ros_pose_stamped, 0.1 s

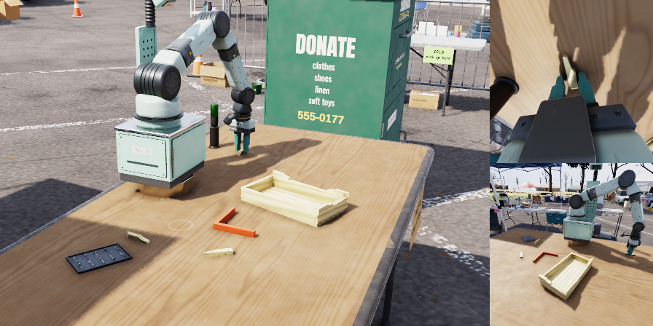R 95 453 23, 0 -1 -100, 99 -15 0, 28. Camera 987 -1631 770, -37 87 -34, 92 39 2
pose: {position: {x: 0.0949, y: 0.4526, z: 0.0225}, orientation: {x: 0.757, y: 0.653, z: -0.002, w: 0.002}}
gripper: {position: 0.0284}

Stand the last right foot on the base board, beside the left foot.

pose: {position: {x: 0.0952, y: 0.4516, z: 0.0165}, orientation: {x: 0.757, y: 0.653, z: -0.002, w: 0.002}}
